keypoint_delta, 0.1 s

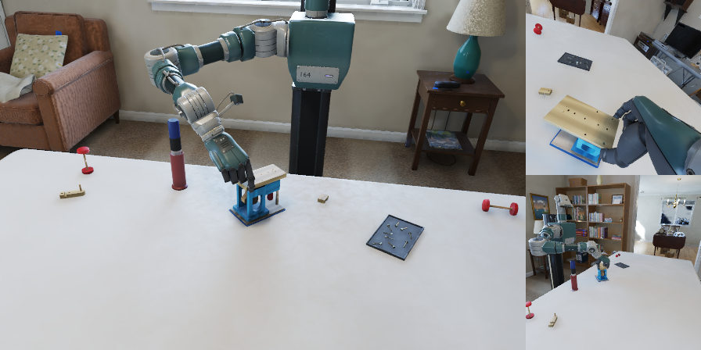R -41 554 895, 20 97 15, 59 0 -81, 36, tips 13 11 124, 14 79 125, 6 45 63, -10 43 56, -22 42 51. Base. Camera 662, 1 51 86, 100 -1 0

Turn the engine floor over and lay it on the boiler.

R498503499512498490495498513t503533493i504467491m500500500r500500500l501500501 B500500500
